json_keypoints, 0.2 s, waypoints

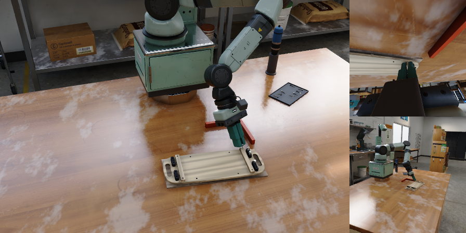R 413 94 803, 47 20 -86, -37 93 1, 6. Camera 1178 -361 1541, -77 24 -59, 30 95 0
{"arm": {"points": [356.3, 70.6, 905.9, 417.4, 82.1, 802.4, 407.7, 106.5, 802.7]}}

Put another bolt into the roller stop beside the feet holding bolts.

{"arm": {"points": [356.4, 70.5, 906.2, 417.0, 82.9, 802.7, 408.1, 105.4, 803.0]}}
